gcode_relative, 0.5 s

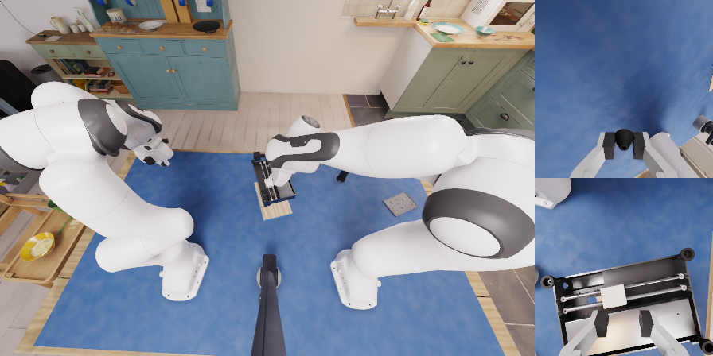R 379 6 250, -6 43 -90, 99 10 -1, 33. L 475 541 151, -14 -38 -91, -14 -91 40, 19. Camera -89 3 901, 55 2 -83, 4 -100 0

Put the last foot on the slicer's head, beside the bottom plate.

T1 G91 G1 X15.7 Y-6.5 Z14.5 A12.7 B3.7 C-5.2 S32.9
T2 G91 G1 X-5.7 Y-108.9 Z40.2 A-9.9 B3.9 C1.6 S13.8
